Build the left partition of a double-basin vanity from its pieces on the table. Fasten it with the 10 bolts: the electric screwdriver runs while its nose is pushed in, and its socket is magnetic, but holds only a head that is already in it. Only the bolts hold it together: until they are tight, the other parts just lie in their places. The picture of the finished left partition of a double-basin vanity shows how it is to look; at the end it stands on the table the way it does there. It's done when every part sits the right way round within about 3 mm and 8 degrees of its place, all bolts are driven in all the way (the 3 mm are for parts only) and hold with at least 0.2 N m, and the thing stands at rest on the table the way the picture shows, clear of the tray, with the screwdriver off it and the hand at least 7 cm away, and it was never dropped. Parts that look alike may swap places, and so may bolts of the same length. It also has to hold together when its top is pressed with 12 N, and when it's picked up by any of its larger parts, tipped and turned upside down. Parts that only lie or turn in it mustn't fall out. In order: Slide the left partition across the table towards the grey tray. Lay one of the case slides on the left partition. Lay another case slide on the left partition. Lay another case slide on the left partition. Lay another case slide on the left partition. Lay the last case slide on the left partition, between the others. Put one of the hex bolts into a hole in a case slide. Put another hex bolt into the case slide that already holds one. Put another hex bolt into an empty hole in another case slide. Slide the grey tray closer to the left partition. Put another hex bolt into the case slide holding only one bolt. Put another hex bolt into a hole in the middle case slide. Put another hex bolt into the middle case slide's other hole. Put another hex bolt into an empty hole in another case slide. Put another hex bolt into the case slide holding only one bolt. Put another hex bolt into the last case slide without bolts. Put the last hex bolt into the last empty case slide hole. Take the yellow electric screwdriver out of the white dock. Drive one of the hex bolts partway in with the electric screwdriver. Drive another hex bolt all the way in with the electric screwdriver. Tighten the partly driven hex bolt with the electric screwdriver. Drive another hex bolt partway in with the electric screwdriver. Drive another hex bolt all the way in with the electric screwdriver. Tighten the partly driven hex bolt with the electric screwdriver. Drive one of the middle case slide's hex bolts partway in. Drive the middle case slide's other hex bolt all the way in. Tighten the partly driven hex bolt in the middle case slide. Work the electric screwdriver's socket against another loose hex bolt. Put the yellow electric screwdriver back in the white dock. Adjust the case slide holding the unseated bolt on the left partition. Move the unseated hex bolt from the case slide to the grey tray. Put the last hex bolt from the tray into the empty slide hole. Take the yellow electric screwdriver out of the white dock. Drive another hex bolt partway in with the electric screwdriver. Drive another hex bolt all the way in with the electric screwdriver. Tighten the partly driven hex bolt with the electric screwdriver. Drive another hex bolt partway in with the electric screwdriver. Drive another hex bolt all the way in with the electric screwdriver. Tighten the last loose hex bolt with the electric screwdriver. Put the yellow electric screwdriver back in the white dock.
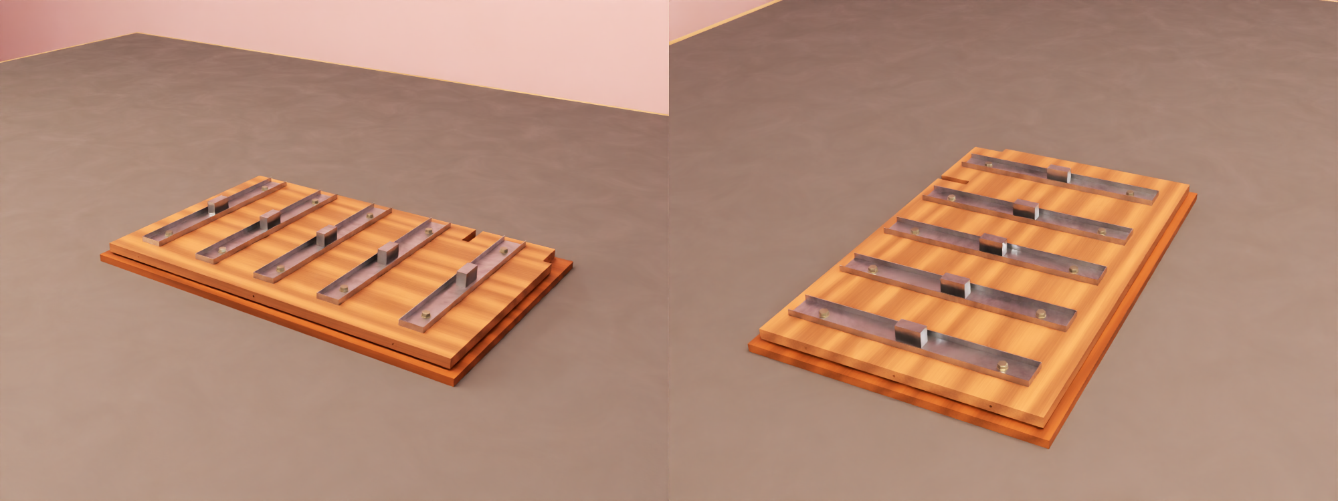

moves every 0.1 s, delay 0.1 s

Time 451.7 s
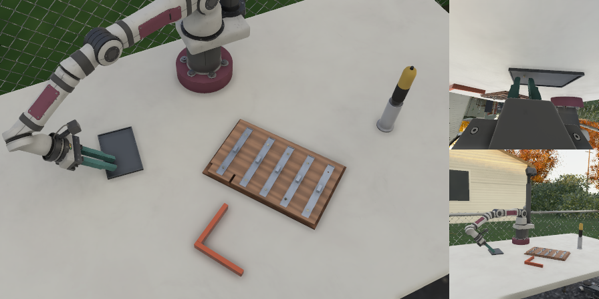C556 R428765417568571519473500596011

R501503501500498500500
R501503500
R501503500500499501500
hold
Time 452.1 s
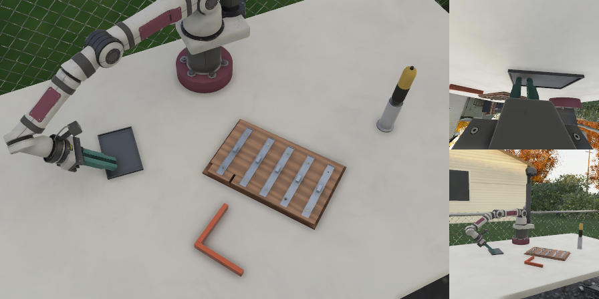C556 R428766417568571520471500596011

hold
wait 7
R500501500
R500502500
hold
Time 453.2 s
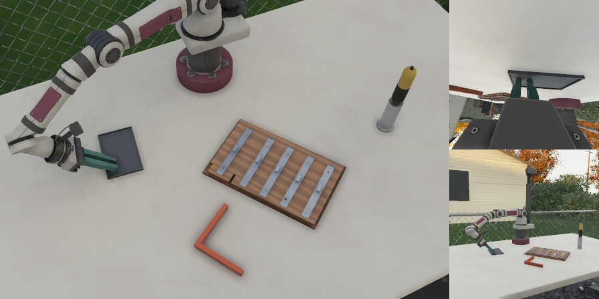C556 R428766417567571520471500596011

R500501500500500500497
hold
R500501500500500500504
hold
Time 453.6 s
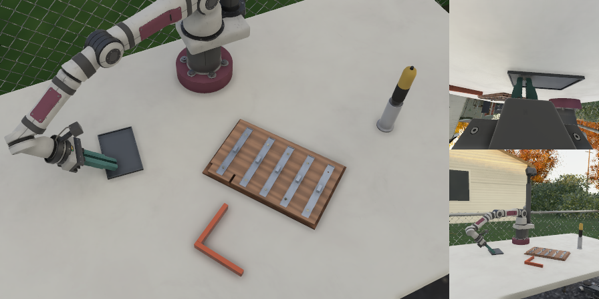C556 R428766417567571520471500596007

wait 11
R500500499
hold
R500497500
R500493501
R503490501501499500500
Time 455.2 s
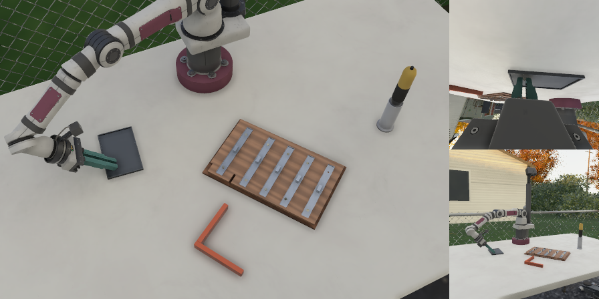C556 R428765417567571520471500596007

R508489500501498501500
R517489501501496503500
R527490502502494505500
R537491500503492506500
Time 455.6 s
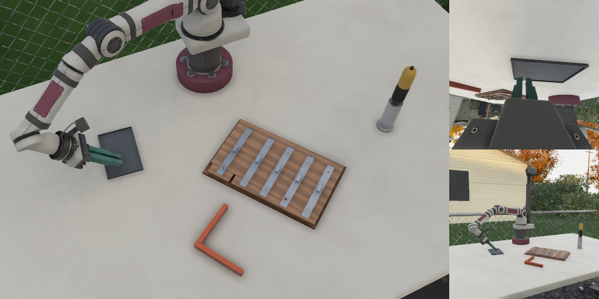C556 R434761418564573524467498594007

R543492498503490508500
R545493497503489509500
R546492495502489510500
R546493493500490510500
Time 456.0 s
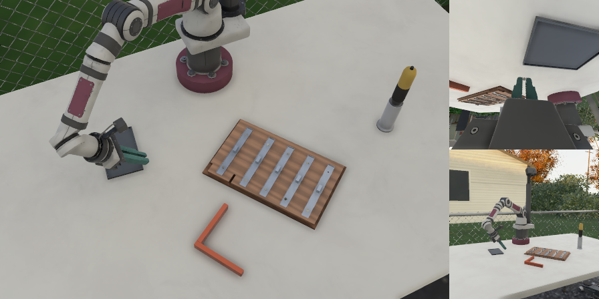C556 R452758417549580535454489588007

R546494492499490509500
R547496492499490509500
R548498494498490509500
R549498496496490509500
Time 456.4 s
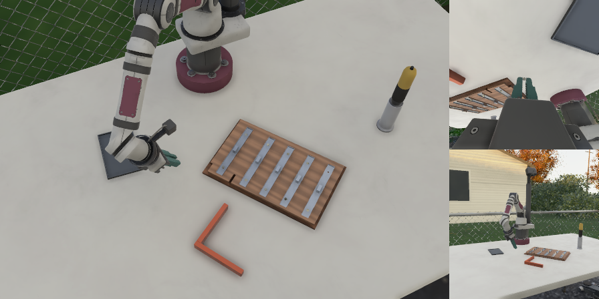C556 R472756414531586540443482580007

R549497496495491508500
R550496496495491507500
R550497497494491507500
R550497498493491506500
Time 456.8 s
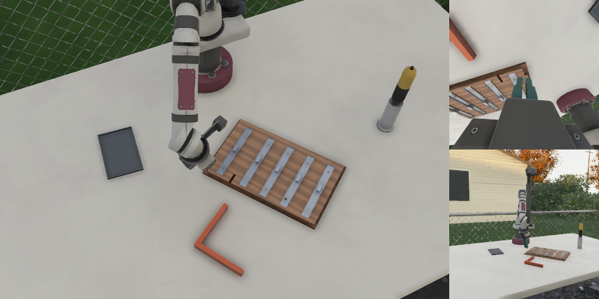C556 R496755412511593536434480572007

R550496497493492505500
R549497499493492504500
R549497501492492503500
R551497503491492502500
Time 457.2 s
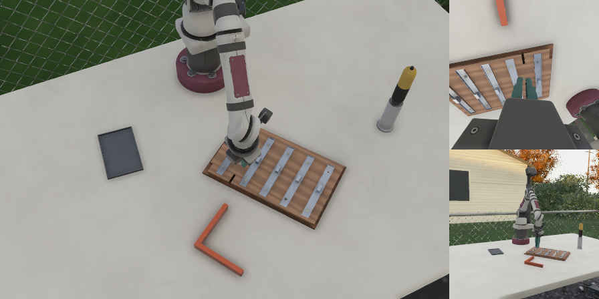C556 R514753412501596528427482566007

R552498504491492501500
R552499505491492500500
R552500505491493499500
R552502502492493498500
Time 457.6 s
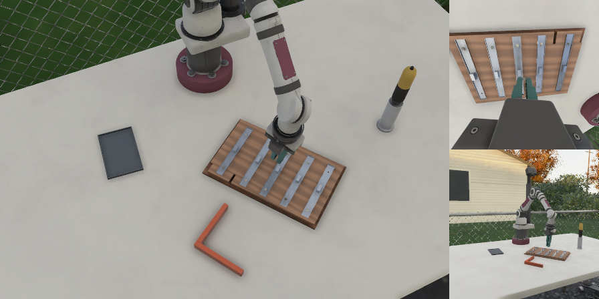C556 R539753414496599512419489558007

R551506497493494497500
R549509493494495497500
R546510490494495497500
R538511490495496497500
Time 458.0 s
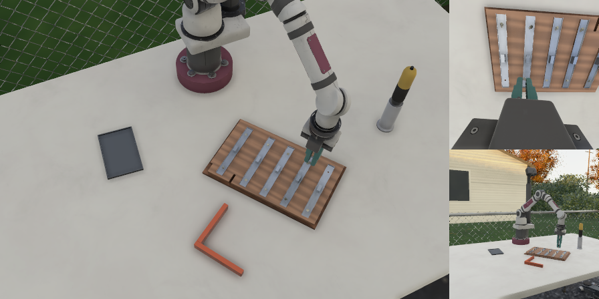C556 R558755413497600504415495553007

R527511492497498497500
R516509494498499498500
R508508497
R503506499
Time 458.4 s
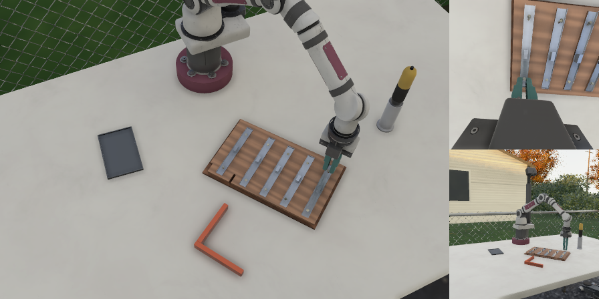C556 R568759410499600500413499550007

R500503500
R499502500
hold
hold
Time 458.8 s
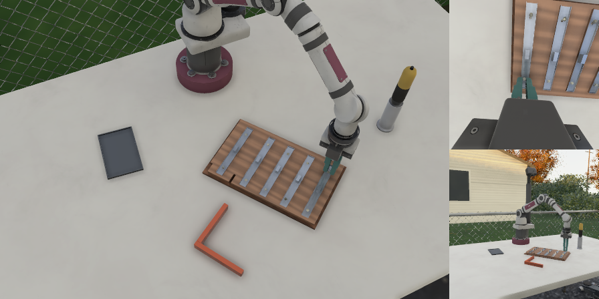C556 R568761410500600500414500550007

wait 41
R500501502
R500502504
R500503503
R501503502
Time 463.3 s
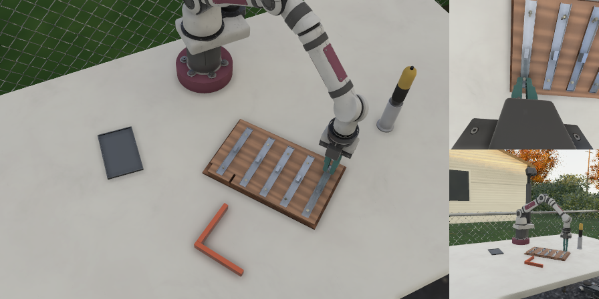C556 R568762411500600500413500550007

R501502501
R501502501
hold
hold
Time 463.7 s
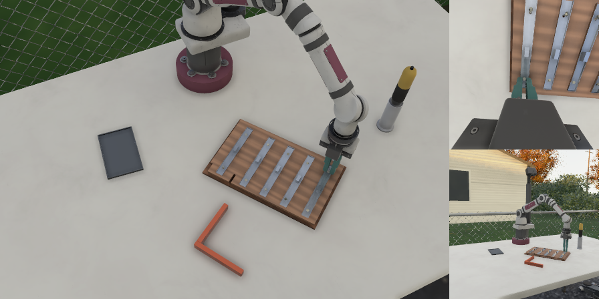C556 R568762411500600500414500550007

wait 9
R500500501
hold
R500501501
hold
R500501500
